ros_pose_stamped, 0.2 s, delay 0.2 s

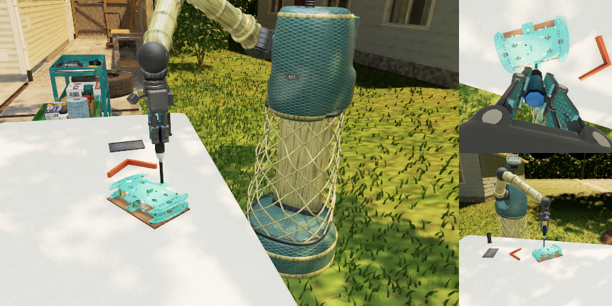R 909 -171 219, -2 1 -100, -65 -76 0, 26. Base. Camera 1685 487 599, -81 -43 -40, -48 88 3
pose: {position: {x: 0.9089, y: -0.1709, z: 0.2192}, orientation: {x: -0.938, y: 0.346, z: 0.008, w: 0.001}}
gripper: {position: 0.0258}
base: {forward: 0.0000, left: 0.0000, turn_left: 0.000}

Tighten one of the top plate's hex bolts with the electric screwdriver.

pose: {position: {x: 0.9084, y: -0.1699, z: 0.2156}, orientation: {x: -0.938, y: 0.346, z: 0.003, w: 0.001}}
gripper: {position: 0.0000}
